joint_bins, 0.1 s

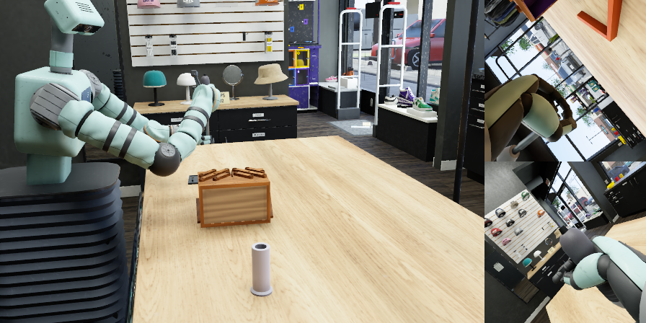R joints 64 20 -34 94 108 -46 65, 469 144 353, -55 83 -3, 83 55 1, 0, tips 11 45 98, 17 26 97, 5 35 64. L joints 50 30 -63 123 10 -124 35, 500 105 178, 69 70 -17, -71 70 1, 0, tips 15 -33 90, 16 -44 92, 6 -37 59. Torso joints 210. Base. Camera 354 -1507 543, 16 95 -27, 99 -17 -3

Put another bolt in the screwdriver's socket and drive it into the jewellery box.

128 127 128 128 128 128 128 0 128 128 128 128 128 128 128 128 128 128 128 128 128 128 128 128 0 128 128 128 128 128 128 128 128 128 128 128 128 128
